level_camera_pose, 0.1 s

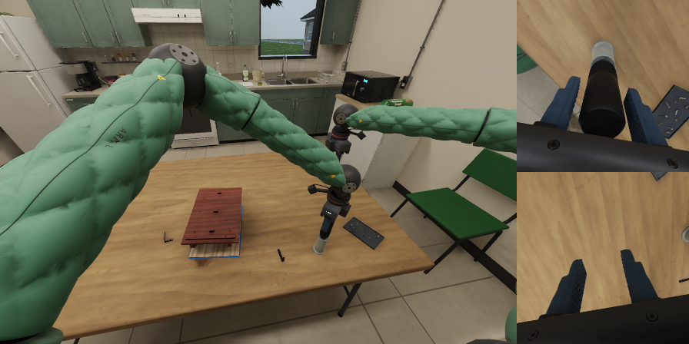R 329 448 673, -1 100 0, 16 0 -99, 40. L 256 549 420, -1 100 -1, 65 1 76, 50. Base. Camera 1489, 0 60 80, 100 0 0
R582612418499600500516500401040 L564637355499600499565501576050 B500500500

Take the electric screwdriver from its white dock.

L564643355499600500565500576048
